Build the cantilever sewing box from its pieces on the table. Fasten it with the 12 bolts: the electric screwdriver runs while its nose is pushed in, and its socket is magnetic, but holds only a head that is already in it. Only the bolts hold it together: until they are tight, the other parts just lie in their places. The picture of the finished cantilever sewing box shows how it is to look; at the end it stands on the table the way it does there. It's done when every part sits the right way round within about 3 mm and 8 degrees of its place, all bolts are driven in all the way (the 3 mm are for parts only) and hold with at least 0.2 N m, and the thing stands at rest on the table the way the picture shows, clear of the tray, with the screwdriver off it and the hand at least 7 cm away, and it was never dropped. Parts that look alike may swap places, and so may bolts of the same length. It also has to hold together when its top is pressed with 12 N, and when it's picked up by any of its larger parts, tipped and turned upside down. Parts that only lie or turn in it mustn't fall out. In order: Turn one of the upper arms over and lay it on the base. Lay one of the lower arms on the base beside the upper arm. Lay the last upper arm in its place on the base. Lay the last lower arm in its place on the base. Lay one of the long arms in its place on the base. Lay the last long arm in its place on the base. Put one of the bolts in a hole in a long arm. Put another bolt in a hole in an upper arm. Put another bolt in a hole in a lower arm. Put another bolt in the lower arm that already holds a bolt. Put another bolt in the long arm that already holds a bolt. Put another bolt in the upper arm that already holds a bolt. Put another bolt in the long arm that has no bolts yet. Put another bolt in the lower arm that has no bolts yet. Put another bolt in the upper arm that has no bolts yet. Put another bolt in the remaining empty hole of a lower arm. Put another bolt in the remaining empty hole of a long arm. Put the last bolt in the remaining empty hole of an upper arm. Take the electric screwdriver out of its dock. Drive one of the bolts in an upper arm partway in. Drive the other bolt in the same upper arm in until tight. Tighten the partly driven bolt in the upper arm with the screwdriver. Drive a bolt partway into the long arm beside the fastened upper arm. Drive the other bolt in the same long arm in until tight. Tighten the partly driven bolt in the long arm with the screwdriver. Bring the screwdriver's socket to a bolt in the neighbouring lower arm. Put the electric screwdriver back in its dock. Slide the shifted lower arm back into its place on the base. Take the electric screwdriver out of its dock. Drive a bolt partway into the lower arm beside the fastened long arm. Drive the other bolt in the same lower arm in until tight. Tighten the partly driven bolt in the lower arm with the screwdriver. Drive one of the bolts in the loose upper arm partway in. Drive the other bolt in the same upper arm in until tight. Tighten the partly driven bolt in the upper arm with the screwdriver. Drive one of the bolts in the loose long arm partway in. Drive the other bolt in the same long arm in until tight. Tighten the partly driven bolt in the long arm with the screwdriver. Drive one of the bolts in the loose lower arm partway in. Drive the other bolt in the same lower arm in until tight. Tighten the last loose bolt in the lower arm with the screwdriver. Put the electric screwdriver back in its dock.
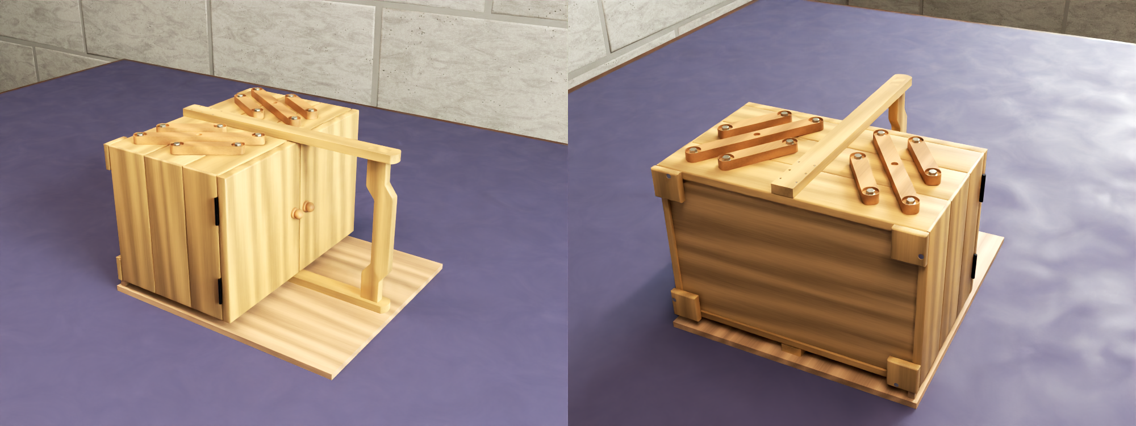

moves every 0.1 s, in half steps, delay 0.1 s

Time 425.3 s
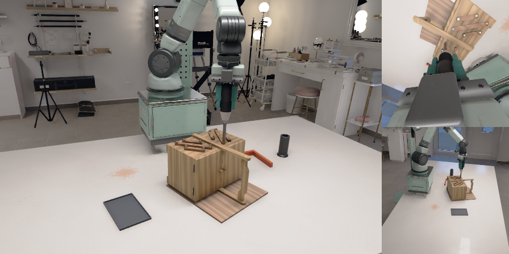C520 R525564465500600500402500519035e511460531

R497506505
R497506503
R496506501
R496506499
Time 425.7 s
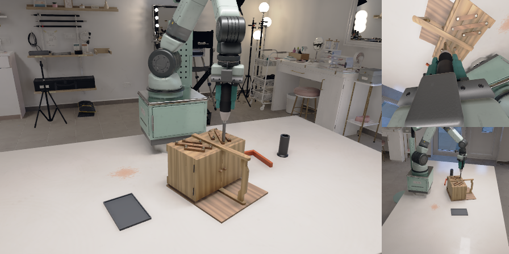C520 R524565465500600499402500519035e511460532

R498506498
R500506498
R502506498
hold
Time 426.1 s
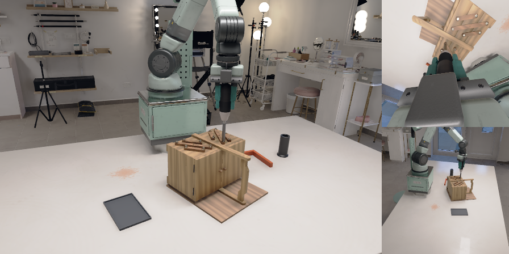C520 R524565465501600500402501519035e511460531

R500504500
hold
R498506502
hold
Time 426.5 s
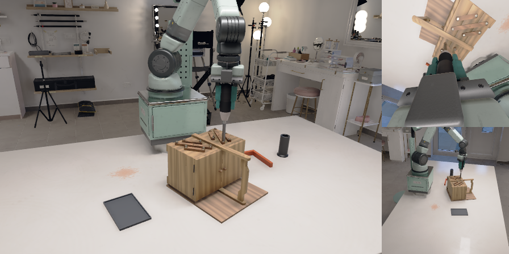C520 R524565465500600500402500519035e511460531

hold
R500504500
hold
hold
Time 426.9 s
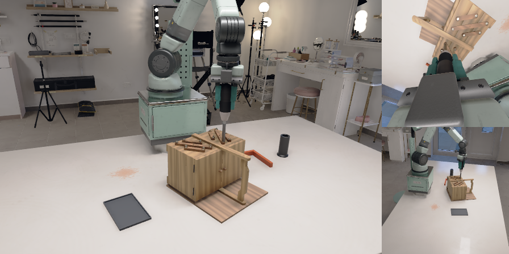C520 R524565465500600500402500519035e511460531

hold
hold
hold
hold
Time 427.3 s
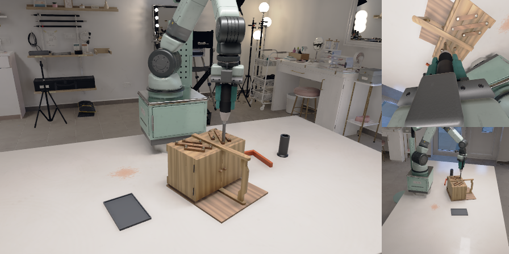C520 R524565465500600500402500519035e511460531

hold
hold
hold
hold
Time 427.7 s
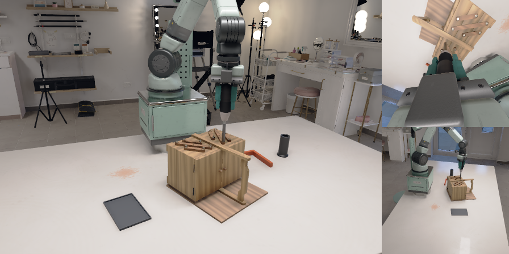C520 R524565465500600500402500519035e511460531

hold
hold
hold
hold
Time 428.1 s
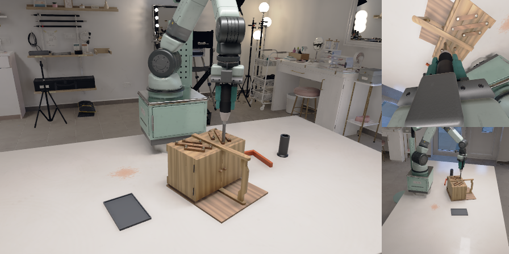C520 R524565465500600500402500519035e511460531

hold
hold
hold
hold
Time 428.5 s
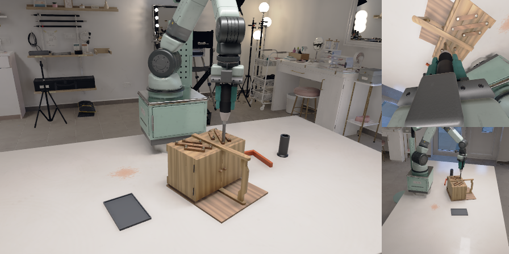C520 R524565465500600500402500519035e511460531

hold
hold
hold
hold
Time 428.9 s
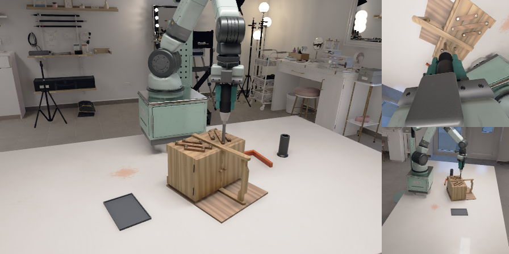C520 R524565465500600500402500519035e511460531

hold
hold
hold
hold
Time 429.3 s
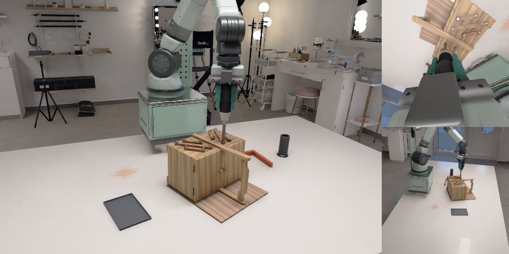C520 R524565465500600500402500519035e511460531

hold
hold
hold
hold
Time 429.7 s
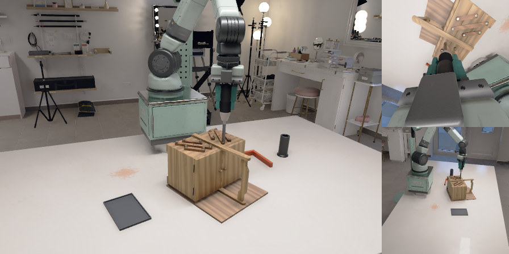C520 R524565465500600500402500519035e511460531

hold
hold
hold
hold
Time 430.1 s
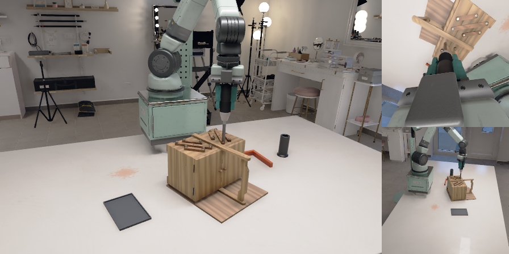C520 R524565465500600500402500519035e511460531

hold
hold
hold
hold
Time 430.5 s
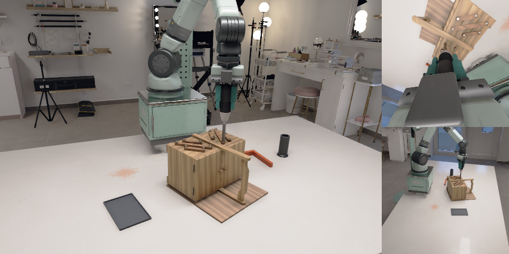C520 R524565465500600500402500519035e511460531

hold
hold
hold
R500500500
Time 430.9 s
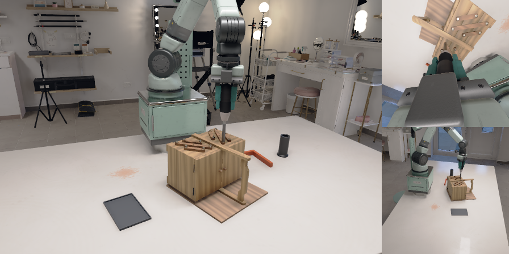C520 R524565465500600500402500519035e511460531

R500494500
R498484502
R499474504
R498474517
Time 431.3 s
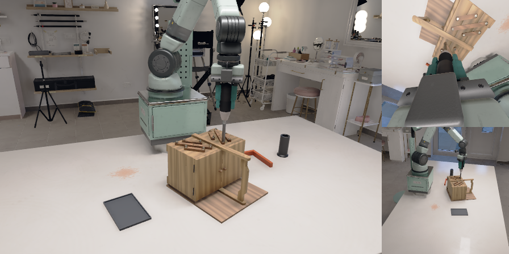C520 R524564465500600499402500519035e510460532

R498486537
R493494559
R488496576
R485498581e433474538
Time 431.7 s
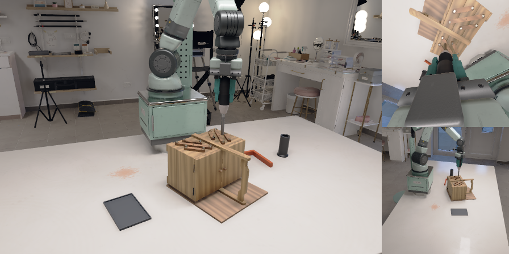C520 R524560473500600499402500519035e503456537

R484500573
R487500552
R492498528
R495496513
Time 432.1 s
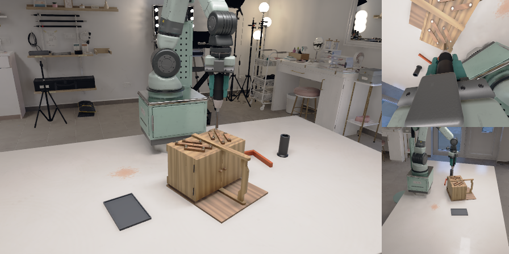C520 R521561488500600499402501519035e489451543

hold
R500498502
hold
hold
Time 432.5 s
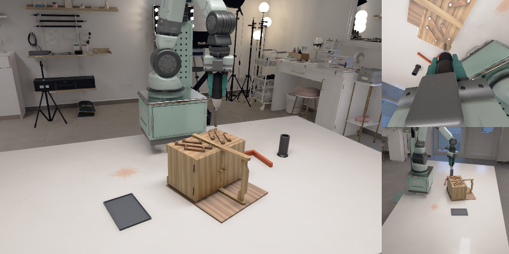C520 R520561489500600500402500519035e486450543

hold
hold
hold
hold
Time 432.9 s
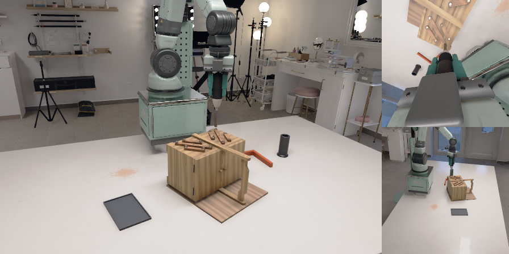C520 R520561489500600500402500519035e486450543

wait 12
R501500504
R502500508
R502502510
R502504510
R502506510
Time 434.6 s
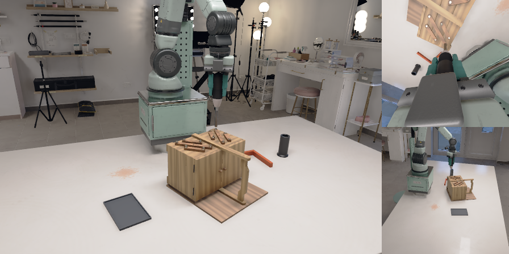C520 R520561491500600500402500519035e485450543

R502506508
R501504504
R500504502
R500504500e503500495
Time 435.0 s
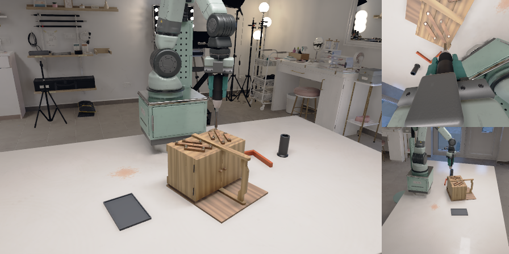C520 R521563492500600500402500519035e485450544

R500504500
R500504500
R500508500
R498510500
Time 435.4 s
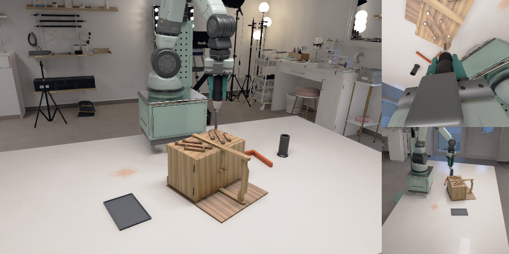C520 R521563493500600500402500519035e486451543

R500510500
hold
hold
R498506500
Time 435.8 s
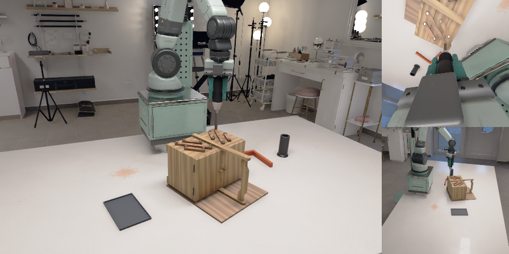C520 R521564492500600500402500519035e487451543

hold
hold
hold
hold
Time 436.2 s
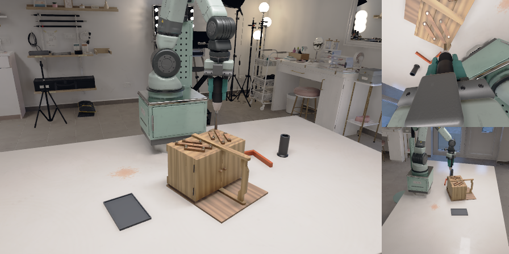C520 R521565492500600500402500519035e488451543

hold
hold
hold
hold
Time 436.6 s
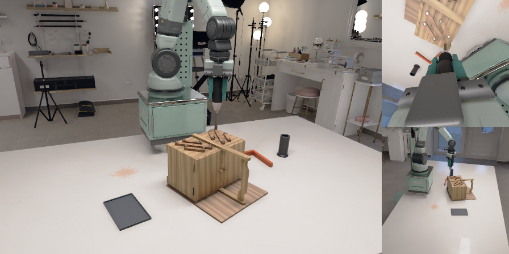C520 R521565492500600500402500519035e488451543

hold
hold
hold
hold
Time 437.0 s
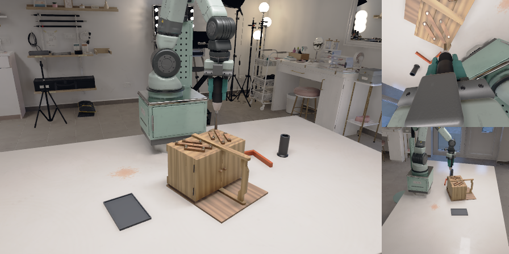C520 R521565492500600500402500519035e488451543

hold
R500506500
R500508500
hold
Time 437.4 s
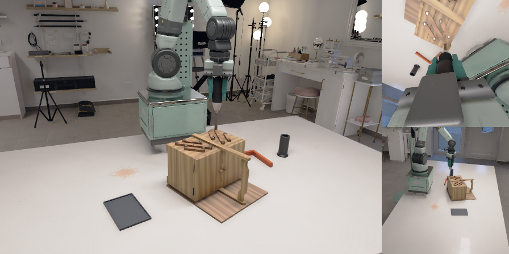C520 R521565492500600500402500519035e488451543

hold
R500506500
hold
hold
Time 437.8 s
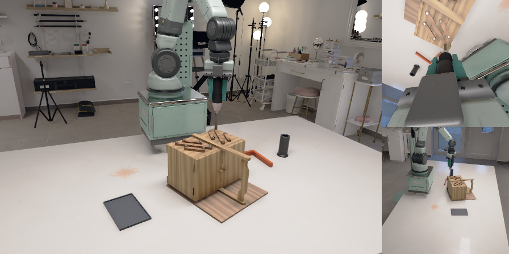C520 R521565492500600500402500519035e489451543

hold
hold
hold
R500506500
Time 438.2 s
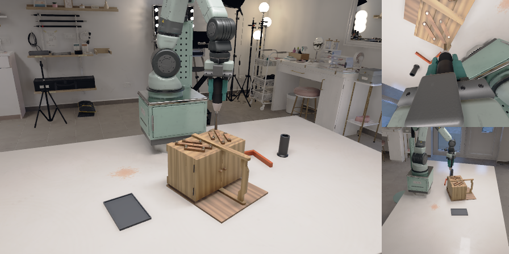C520 R521565492500600500402500519035e489451543

hold
hold
hold
hold
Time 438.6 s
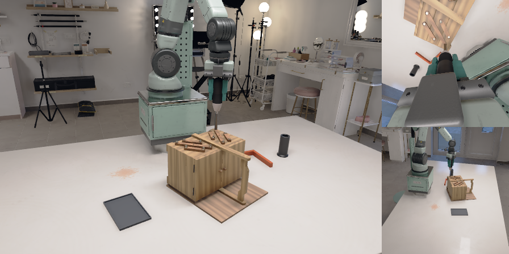C520 R521565492500600500402500519035e489451543

R500506500
hold
hold
hold
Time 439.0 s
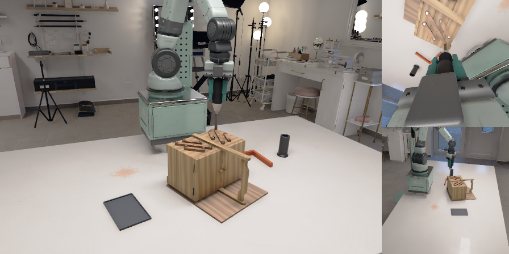C520 R521566492500600500402500519035e489451543

hold
R500506500
hold
hold
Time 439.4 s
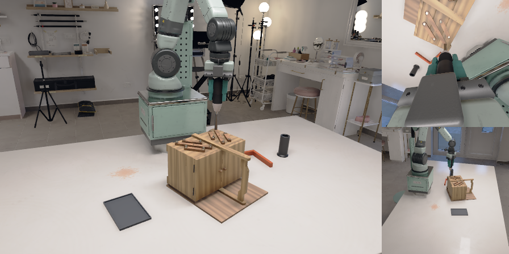C520 R521566492500600500402500519035e490451543

hold
hold
hold
hold
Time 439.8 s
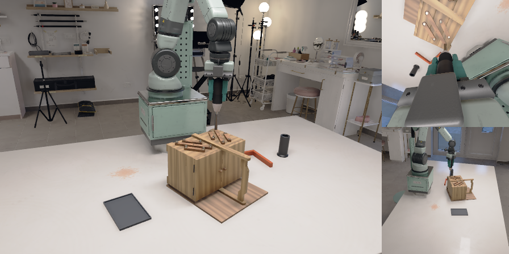C520 R521566492500600500402500519035e490451543

hold
hold
R500506500
hold
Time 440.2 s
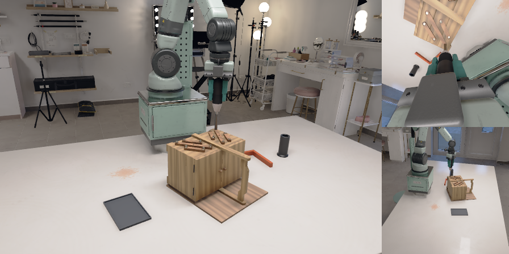C520 R521566492500600500402500519035e490451543

hold
R500506500
hold
hold
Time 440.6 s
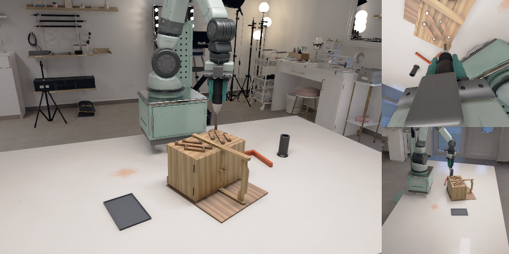C520 R521566492500600500402500519035e490451543

hold
hold
hold
hold
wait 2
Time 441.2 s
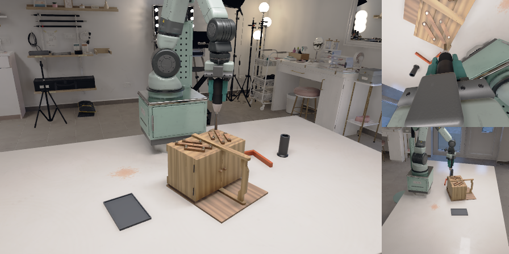C520 R521566492500600500402500519035e490451543

hold
R500500500
R500490500
R500478498
